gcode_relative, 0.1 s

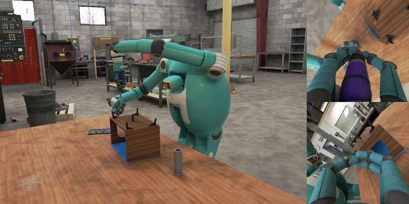R 398 -194 939, 17 98 1, 62 -10 -78, 0, tips 0 -4 129, 12 3 130, -12 4 130. L 398 -194 1079, -7 4 -100, 77 64 -3, 18, tips 0 20 145, 12 -10 146, -12 -20 145. Base. Camera 1099 1338 1319, -51 -84 -20, -85 52 -3

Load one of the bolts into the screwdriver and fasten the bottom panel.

T1 M100 (thumb) 0.0 -2.8 0.4
T1 M100 (index) 0.0 2.3 0.9
T1 M100 (middle) 0.0 1.5 0.8
T2 G91 G1 X0.0 Y0.0 Z0.0 A0.0 B0.0 C0.0 S3.2
